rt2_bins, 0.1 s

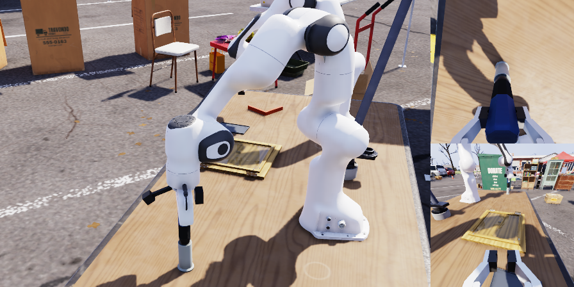R 501 -332 199, -16 98 -14, 99 16 0, 13. L 416 695 176, 1 0 -100, 41 -91 1, 32. Camera 34 1705 901, 25 -87 -43, -96 -28 0

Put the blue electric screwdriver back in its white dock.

0 128 128 128 128 128 128 214 128 128 128 128 128 128 63
